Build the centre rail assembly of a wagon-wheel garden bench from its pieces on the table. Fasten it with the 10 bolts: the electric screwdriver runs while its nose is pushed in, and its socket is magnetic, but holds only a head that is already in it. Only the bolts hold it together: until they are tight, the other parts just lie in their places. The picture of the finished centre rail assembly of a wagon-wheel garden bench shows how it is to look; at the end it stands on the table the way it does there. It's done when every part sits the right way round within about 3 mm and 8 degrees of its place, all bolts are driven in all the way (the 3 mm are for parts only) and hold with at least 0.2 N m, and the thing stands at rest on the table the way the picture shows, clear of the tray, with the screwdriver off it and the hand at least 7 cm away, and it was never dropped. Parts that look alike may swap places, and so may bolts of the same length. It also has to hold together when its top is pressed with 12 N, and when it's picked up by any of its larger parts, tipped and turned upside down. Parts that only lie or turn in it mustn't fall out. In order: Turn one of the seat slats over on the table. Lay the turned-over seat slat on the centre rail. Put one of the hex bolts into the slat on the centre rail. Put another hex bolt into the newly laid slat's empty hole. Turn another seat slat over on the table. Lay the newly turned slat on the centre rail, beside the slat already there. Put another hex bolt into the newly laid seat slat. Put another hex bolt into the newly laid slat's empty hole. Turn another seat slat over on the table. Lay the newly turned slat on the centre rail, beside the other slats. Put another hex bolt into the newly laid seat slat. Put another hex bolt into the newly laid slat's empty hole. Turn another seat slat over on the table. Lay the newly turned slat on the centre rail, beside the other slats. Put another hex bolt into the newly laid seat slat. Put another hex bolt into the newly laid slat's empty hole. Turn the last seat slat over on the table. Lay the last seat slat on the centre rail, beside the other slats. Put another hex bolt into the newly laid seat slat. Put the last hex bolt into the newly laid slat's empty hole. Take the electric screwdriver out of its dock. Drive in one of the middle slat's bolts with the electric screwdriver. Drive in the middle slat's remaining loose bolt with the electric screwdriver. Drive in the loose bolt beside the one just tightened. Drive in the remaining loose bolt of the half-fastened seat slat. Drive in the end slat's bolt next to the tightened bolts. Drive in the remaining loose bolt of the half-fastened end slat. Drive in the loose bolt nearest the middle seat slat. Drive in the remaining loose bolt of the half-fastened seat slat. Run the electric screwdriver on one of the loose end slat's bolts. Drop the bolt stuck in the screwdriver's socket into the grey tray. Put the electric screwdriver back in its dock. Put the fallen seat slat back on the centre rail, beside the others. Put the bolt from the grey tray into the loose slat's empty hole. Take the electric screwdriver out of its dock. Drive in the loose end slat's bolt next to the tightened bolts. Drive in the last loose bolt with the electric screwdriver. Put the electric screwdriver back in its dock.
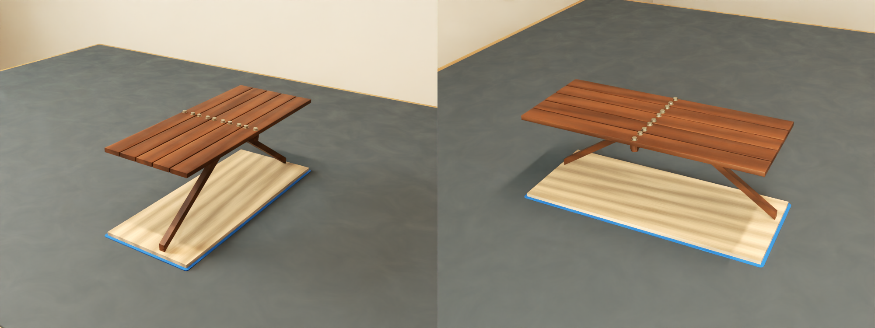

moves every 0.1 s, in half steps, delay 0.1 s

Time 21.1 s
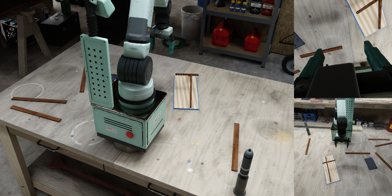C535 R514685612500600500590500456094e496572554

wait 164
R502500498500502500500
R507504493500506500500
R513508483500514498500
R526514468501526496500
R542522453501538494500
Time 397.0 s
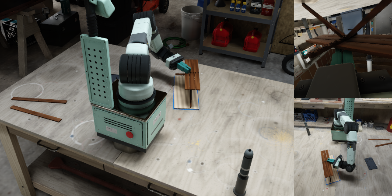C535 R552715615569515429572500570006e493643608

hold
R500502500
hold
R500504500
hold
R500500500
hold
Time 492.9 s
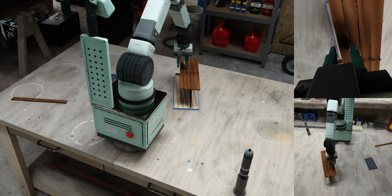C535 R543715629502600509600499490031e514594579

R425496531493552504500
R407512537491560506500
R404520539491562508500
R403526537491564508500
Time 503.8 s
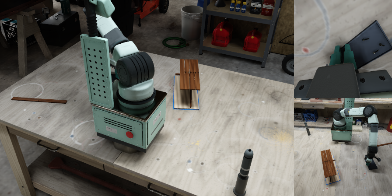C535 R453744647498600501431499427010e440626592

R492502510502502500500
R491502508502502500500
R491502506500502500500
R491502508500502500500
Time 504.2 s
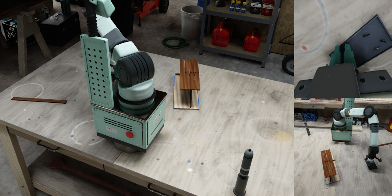C535 R452744648498600502430500428010e439627592

R491504508500502500500
R491504508500504500500
R493504507
R494502509500502500500
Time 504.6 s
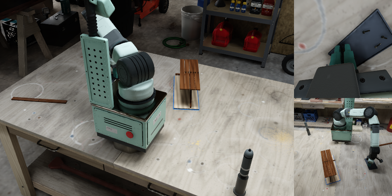C535 R450745650498600502429500430010e438629592

R494502509500502500500
R491504508500502500500
R493504505500502500500
R493506507
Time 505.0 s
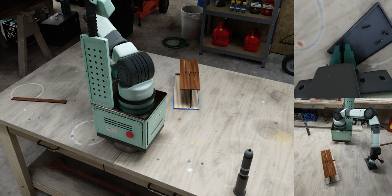C535 R448746652498600502428500431010e438630592

R495506507500502500500
R495508507
R497508507
R498510502
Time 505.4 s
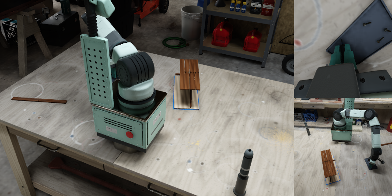C535 R447747653498600502427500432010e437633593

R500510500
R500508500
R500506500
R500504500
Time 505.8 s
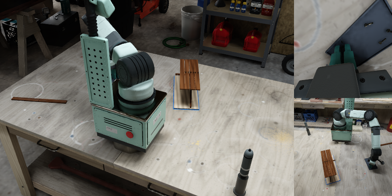C535 R447749653498600502427500432010e438634593

R500504500
R500500500
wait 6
R500500500500500500490
hold
hold
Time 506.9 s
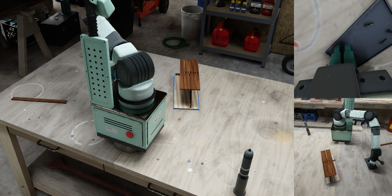C535 R447749653498600502427500432010e438635593

hold
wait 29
R500492500
R500482500
R505468495500494502500
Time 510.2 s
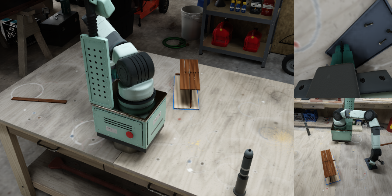C535 R447748653498600502427500432006e438633593

R512458487499484506500
R525454473498470511500
R535454460497458515500
R550454451496448519500
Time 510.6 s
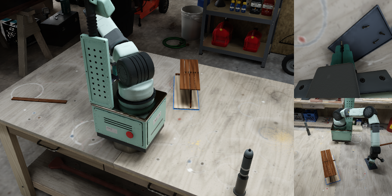C535 R449741650494600501435497424006e441625592

R555458446492442520500
R556462442490440520500
R555466436487440519500
R559468435485440519500
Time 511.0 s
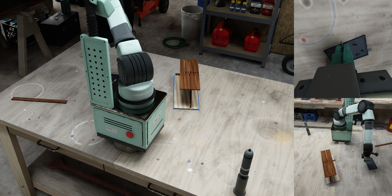C535 R462731638480598490476485404006e462610594

R561468435483440520500
R560466441483444520500
R560462443481444518500
R561462445479444518500
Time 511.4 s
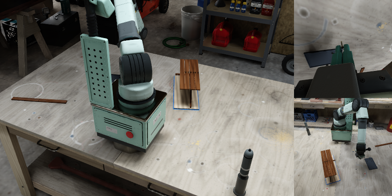C535 R472725627476593473514476404006e471606594

R559468448477446517500e528506507
R559470450475448517500
R556470454473452516500
R555468460472454514500
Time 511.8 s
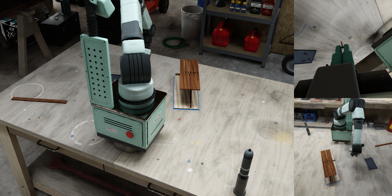C535 R486717615480583448556466425006e480607595

R554466463470454514500
R553466467470456512500
R555464469467458509500
R553466471466460505500
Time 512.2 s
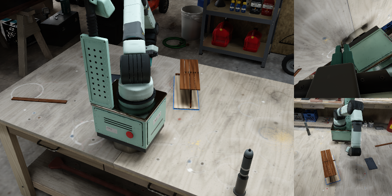C535 R496711608491570429578460451006e482610597

R558466474464458505500
R563468479464458505500
R565472487466460503500
R565474497468460502500
